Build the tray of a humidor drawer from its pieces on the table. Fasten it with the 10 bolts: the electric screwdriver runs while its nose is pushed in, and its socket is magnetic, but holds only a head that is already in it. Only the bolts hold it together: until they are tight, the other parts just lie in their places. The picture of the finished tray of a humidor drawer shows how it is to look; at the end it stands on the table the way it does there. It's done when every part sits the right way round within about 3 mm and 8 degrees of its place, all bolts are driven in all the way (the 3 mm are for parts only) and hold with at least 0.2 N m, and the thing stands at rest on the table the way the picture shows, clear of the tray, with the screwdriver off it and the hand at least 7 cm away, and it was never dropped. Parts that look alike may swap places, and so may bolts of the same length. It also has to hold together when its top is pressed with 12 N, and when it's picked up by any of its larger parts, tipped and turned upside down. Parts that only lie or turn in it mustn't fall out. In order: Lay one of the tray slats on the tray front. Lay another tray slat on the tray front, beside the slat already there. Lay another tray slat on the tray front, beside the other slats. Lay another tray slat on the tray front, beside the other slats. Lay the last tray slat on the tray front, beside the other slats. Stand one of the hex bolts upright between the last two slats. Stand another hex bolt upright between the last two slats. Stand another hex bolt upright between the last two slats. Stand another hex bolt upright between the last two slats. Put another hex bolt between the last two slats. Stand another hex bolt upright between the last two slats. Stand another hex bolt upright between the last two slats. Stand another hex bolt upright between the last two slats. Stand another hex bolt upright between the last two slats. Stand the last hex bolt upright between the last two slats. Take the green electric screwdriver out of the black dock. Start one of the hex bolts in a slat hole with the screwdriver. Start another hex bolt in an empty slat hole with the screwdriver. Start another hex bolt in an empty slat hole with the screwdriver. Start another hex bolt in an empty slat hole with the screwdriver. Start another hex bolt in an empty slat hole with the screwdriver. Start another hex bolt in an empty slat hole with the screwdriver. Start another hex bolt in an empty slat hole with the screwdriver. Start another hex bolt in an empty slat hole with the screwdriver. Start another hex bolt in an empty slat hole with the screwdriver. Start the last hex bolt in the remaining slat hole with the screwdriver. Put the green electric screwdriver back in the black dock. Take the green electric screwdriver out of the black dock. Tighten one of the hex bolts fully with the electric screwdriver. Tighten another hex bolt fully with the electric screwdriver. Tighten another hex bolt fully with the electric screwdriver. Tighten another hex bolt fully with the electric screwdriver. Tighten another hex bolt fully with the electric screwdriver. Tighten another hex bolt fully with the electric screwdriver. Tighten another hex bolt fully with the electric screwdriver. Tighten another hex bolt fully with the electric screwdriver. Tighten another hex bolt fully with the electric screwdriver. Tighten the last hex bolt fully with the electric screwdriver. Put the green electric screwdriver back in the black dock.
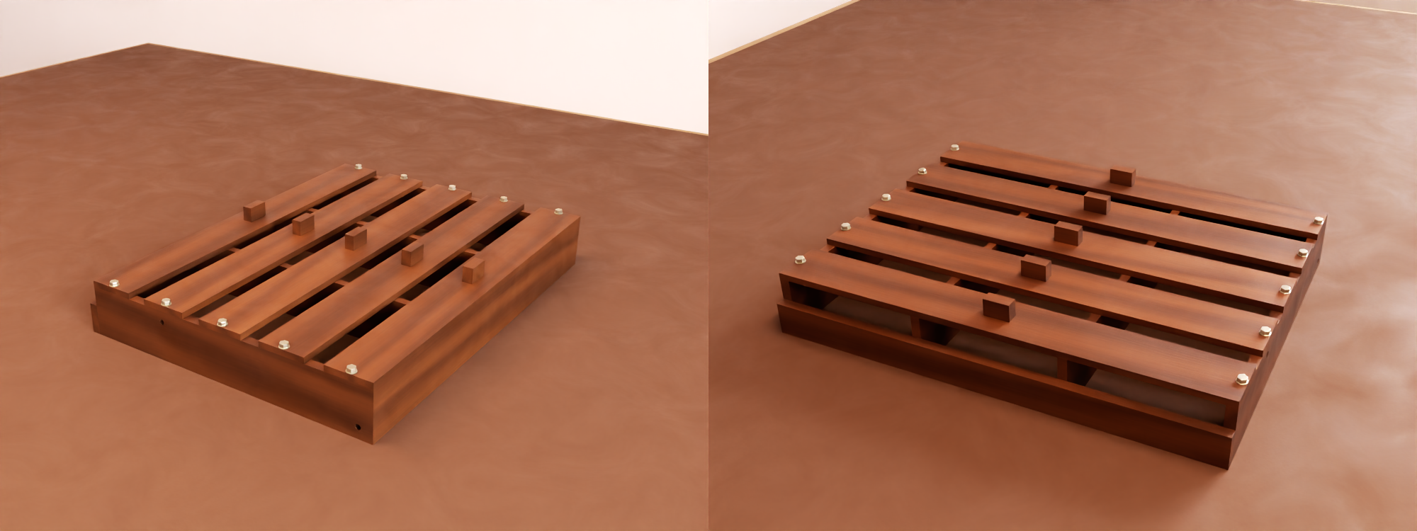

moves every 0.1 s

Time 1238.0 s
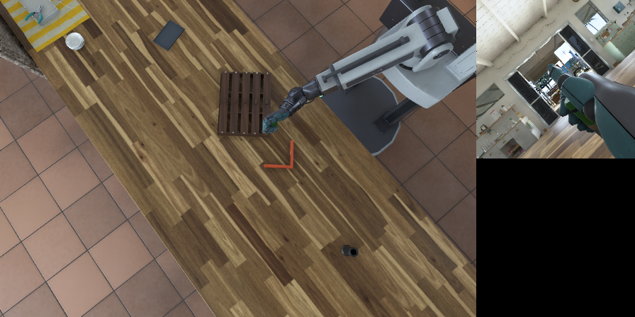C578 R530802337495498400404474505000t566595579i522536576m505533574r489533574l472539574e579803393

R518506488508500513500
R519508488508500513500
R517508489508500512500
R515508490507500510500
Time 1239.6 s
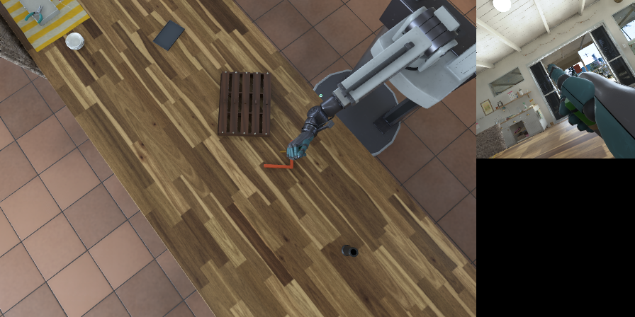C578 R558797307507512401411456488000t566595579i522536576m505533574r489533574l472539574e596796373

R526486459499493495500
R526488459499493495500
R526488460500492496500
R526489460500492496500
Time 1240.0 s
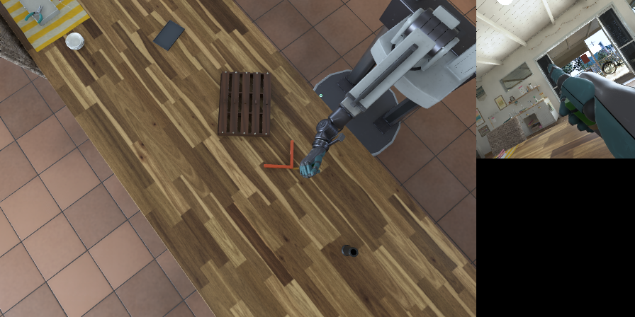C578 R570791290518509402410462479000t566595579i522536576m505533574r489533574l472539574e601792360

R525489460500493495500
R525490460500493495500
R527491459499493496500
R528492458499493496500
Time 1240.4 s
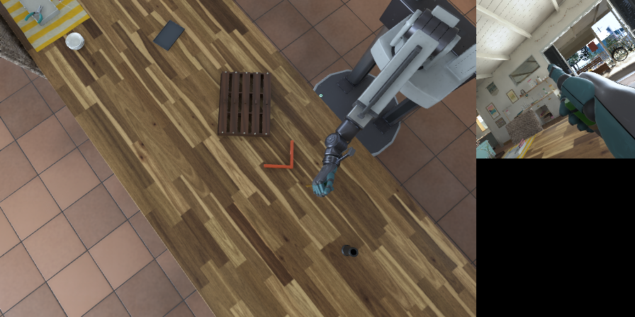C578 R582787272529506404410468471000t566595579i522536576m505533574r489533574l472539574e606789346

R528493457500492495500
R526493458500492495500
R526493459500493496500
R527494458500493496500
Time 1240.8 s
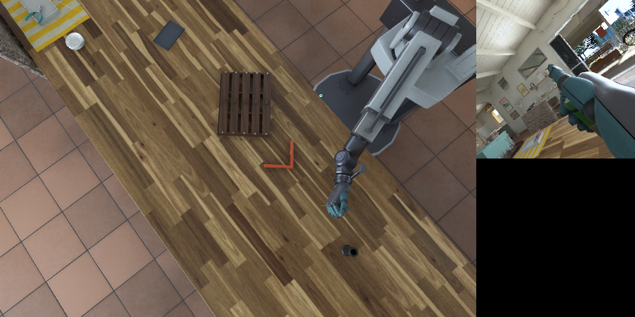C578 R594784254540503408412474461000t566595579i522536576m505533574r489533574l472539574e611787331

R528494458499493495500
R528494458499493495500
R527495458500493495500
R526496458500492495500
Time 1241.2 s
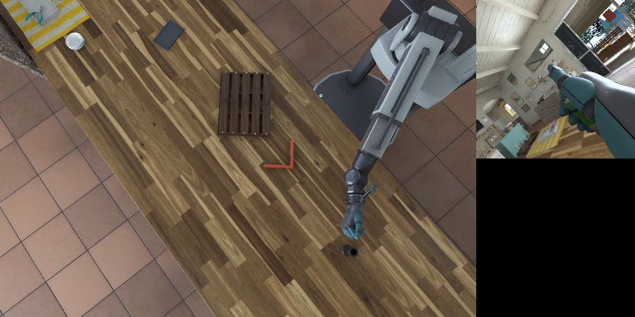C578 R607782236549498413414480452000t566595579i522536576m505533574r489533574l472539574e616786314

R526497458500492496500
R527498460500493496500
R523501464500494496500
R516507471500496497500
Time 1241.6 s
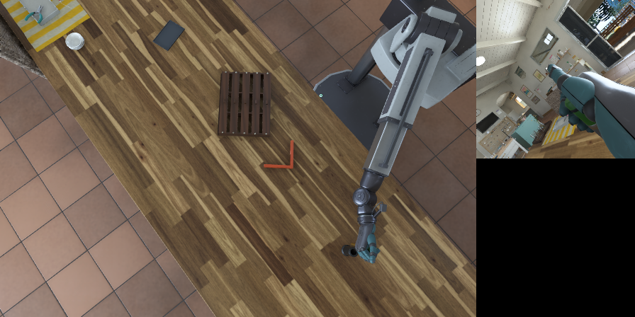C578 R619781219558493419419485444000t566595579i522536576m505533574r489533574l472539574e621787298

R509511482500497498500
R503513493
R500509499
R499504501
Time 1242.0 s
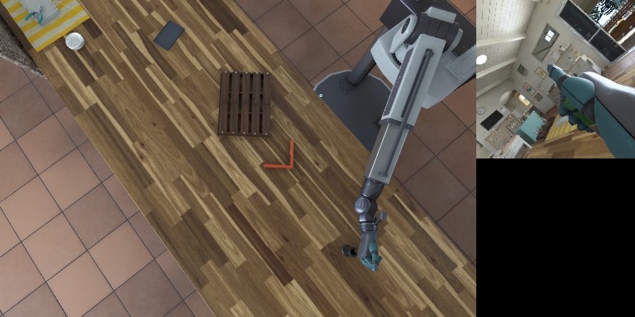C578 R622786214560492420420486442000t566595579i522536576m505533574r489533574l472539574e622792293

hold
hold
R499499500500500501500
hold
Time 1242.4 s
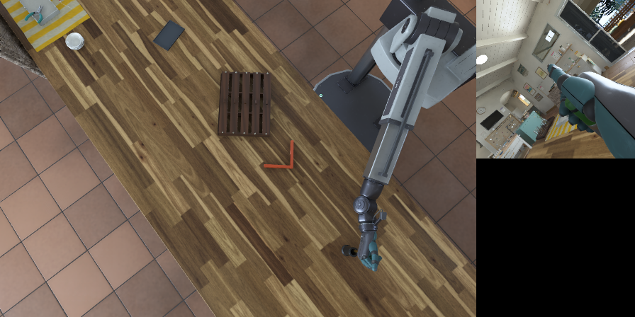C578 R622787214560492420420486442000t566595579i522536576m505533574r489533574l472539574e622792293

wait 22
R499500500
R499504500
R499509499501501500500
R499515499
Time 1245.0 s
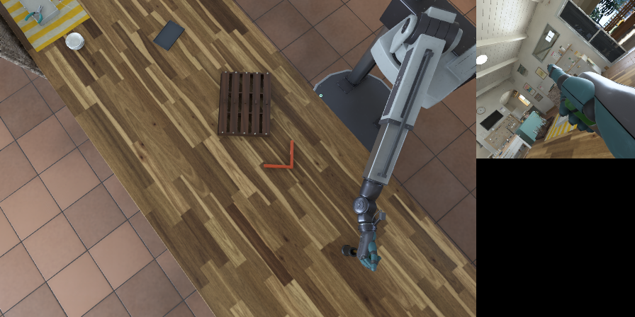C578 R622789214559492420420486442000t566595579i522536576m505533574r489533574l472539574e622794292

R499520500
R498524501
R499526501
R499524501
